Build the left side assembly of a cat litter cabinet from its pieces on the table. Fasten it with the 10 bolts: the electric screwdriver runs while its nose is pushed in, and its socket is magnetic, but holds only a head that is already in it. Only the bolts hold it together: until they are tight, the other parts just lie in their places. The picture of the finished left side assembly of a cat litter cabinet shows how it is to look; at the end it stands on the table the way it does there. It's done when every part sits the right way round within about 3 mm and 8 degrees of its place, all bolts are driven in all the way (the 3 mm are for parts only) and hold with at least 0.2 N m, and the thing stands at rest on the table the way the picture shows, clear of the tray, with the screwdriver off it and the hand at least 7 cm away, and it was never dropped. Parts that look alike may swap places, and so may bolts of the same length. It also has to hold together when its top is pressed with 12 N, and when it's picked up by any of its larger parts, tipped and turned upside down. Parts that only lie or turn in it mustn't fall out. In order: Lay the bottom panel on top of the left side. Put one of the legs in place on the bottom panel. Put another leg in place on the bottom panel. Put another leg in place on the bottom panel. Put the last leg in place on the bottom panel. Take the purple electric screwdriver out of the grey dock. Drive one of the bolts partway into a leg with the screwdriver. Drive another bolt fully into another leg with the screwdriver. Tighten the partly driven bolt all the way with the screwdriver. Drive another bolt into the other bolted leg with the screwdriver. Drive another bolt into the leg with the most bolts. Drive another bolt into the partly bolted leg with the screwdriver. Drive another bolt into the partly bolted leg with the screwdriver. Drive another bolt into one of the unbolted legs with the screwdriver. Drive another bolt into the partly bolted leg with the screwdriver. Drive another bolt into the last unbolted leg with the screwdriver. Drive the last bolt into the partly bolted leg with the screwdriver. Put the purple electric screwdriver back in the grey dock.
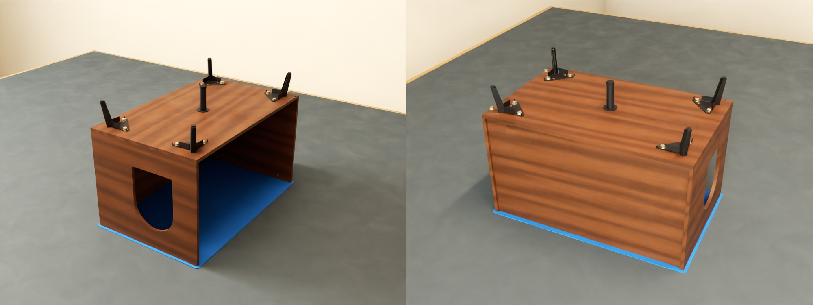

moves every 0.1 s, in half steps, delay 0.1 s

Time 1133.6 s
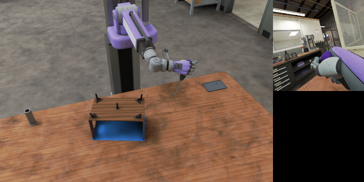C539 R576675518582540541556459428000t536565602i519531574m506529574r491526569l480527568e512665539

R411464451505518490500
R407466453505518490500
R403468455505518490500
R402470459505518490500
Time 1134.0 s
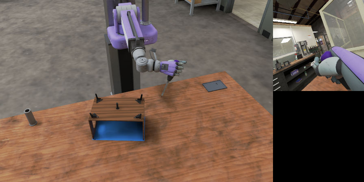C539 R558668508590531532543459419000t536565602i519531574m506529574r492526569l480527568e497663537

R400468462505518488500
R400470464505518488500m499500499
R400472468505518488500i500499494
R400474472505518488500
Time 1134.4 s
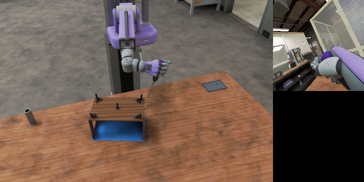C539 R538662499595522521528459413000t536565602i519531574m505529574r492526569l480527568e481662536

R398478474505518488500
R394480476505518488500t498503498
R395482478503518488500m501500499
R395482480503518488500
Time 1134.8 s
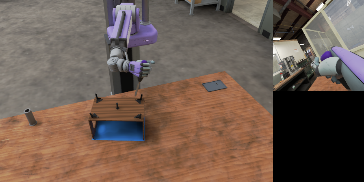C539 R519658494599513511515461409000t536565602i519531573m505529574r492526569l480527568e470662537

R395484484505518488500i501499494
R395486488505520486500
R393488490503520486500
R393488492503518486500
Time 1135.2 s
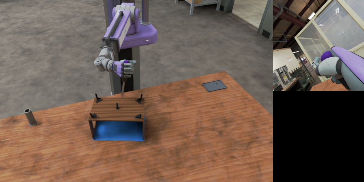C539 R494655490600502495496463407000t536565602i519531573m506529574r492526569l480527568e452663541

R393490494503518486500
R400494498503518486500
R406496501503516488500
R418500505501514490500m500501498
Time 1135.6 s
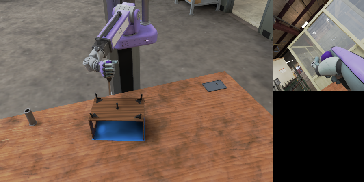C539 R473653489598492483482466408000t536565602i519531573m506529574r492526569l480527568e439665544

R430508504502512492500
R448516505502508494500
R466522506502506496500
R482526505m500500499
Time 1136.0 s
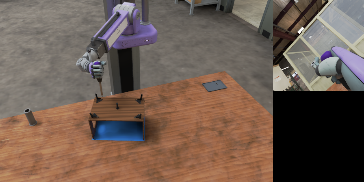C539 R461656489596487477474468409000t536565602i519531573m506529574r492526569l480527568e432669547

R494524504i502499494
R498518502
R500508502
hold
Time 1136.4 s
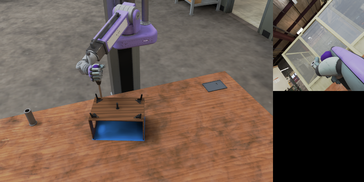C539 R460660490596486476473469409000t536565602i519531573m506529574r492526569l480527568e431673547

hold
Rm500499499
hold
hold
Ri501500495r500503484
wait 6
Ri500499494
Rm500500498
hold
hold
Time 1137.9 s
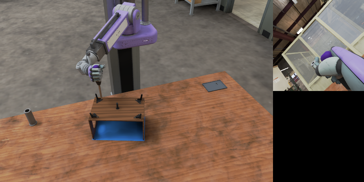C539 R460660490596487476473469409000t536565602i519531573m506529574r492526569l480527568e431673547

hold
hold
Rl502500486
hold
hold
Ri501499495
Rm500501499
hold
Rl503501486
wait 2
Rm500500499
hold
